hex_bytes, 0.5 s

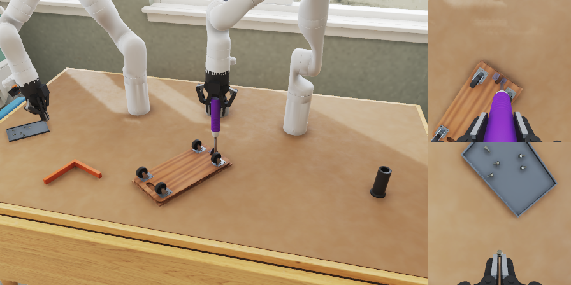R -624 760 1257, 15 99 2, 22 -5 97, 2. L 9 660 1133, -4 100 0, 98 3 -22, 36. Camera 868, 0 57 82, 100 0 0

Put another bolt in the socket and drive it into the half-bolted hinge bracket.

4987557D37DD6D623AFFF800800800800800800AFB
